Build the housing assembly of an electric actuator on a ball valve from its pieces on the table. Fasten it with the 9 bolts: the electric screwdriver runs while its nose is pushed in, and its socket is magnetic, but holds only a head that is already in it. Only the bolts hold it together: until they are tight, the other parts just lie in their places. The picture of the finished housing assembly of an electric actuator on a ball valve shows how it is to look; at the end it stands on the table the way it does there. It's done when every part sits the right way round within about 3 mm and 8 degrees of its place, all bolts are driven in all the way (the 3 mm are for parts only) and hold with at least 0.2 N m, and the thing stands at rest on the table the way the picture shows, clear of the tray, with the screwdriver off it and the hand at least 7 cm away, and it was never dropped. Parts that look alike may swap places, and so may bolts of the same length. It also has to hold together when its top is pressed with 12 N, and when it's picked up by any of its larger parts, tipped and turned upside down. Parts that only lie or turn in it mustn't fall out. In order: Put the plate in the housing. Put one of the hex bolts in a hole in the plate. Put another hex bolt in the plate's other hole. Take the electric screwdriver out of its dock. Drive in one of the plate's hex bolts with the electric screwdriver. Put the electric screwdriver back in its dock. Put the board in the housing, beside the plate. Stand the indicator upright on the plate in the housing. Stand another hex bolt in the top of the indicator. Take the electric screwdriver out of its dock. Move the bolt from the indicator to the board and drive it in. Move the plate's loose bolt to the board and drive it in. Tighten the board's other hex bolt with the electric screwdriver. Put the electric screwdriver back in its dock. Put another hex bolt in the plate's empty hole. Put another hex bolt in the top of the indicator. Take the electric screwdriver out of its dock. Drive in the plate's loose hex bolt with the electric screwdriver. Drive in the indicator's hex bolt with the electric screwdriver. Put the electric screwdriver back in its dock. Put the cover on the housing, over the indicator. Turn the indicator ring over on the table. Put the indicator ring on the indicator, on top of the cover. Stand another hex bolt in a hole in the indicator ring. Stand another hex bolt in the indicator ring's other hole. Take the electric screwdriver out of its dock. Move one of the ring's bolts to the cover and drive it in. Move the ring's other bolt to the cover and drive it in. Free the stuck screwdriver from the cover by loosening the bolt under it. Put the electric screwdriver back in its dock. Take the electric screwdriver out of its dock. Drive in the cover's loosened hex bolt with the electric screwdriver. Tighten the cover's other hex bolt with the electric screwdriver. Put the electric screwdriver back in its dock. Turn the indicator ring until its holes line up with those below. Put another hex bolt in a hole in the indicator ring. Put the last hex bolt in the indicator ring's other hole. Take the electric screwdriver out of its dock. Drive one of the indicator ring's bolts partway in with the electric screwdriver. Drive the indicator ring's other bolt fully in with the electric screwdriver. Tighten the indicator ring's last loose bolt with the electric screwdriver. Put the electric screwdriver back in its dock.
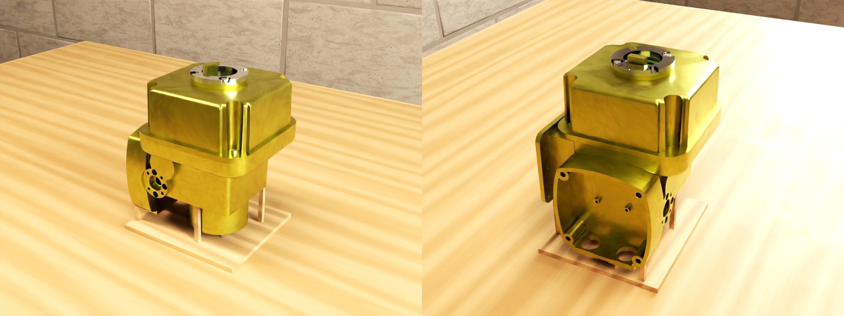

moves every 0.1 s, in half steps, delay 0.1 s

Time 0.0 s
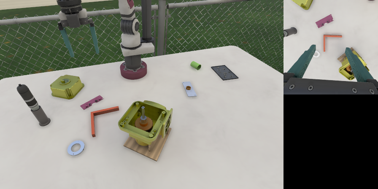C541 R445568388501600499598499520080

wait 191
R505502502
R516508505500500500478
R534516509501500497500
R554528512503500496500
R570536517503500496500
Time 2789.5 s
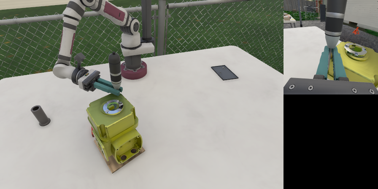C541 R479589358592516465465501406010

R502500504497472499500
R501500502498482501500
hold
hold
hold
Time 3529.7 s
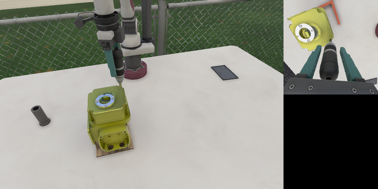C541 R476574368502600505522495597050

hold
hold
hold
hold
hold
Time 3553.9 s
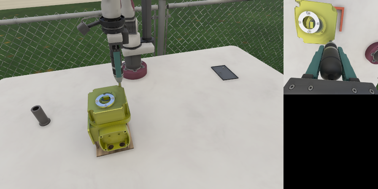C541 R477576368495600506478493597035

hold
hold
hold
R502502499498500496518
hold
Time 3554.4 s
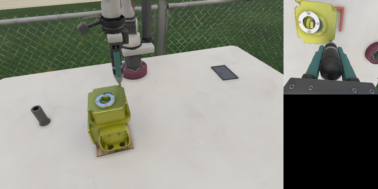C541 R477576368496600505478494597035

R502500499
hold
hold
hold
hold
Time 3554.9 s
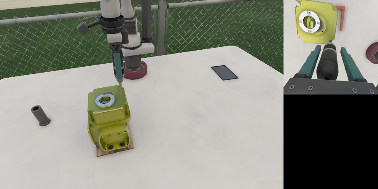C541 R477576368497600505478495597053

hold
hold
hold
hold
hold
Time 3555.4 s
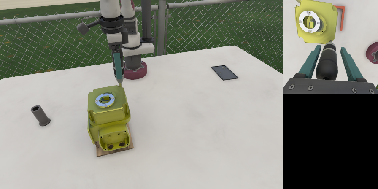C541 R477576368497600505478495597053

hold
hold
hold
hold
hold
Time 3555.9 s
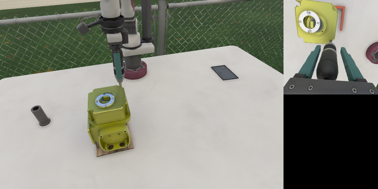C541 R477576368497600505478495597053

hold
hold
hold
hold
hold
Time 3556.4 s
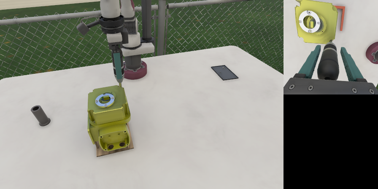C541 R477576368497600505478495597053

hold
hold
hold
hold
hold
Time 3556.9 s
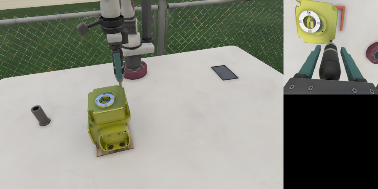C541 R477576368497600505478495597053

hold
hold
hold
hold
hold
